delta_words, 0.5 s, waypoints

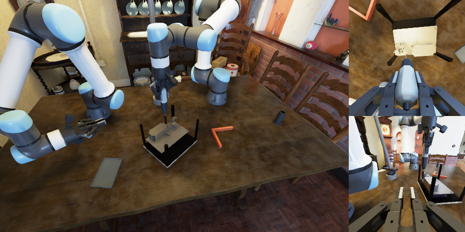R -349 500 527, 74 8 66, 67 0 -75, 13. L -54 417 640, 3 100 1, -75 3 -66, 32. Camera 1446, 0 66 76, 100 0 0

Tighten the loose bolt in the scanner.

R right 0 tipaway 0 L right 1 down 11 close 10
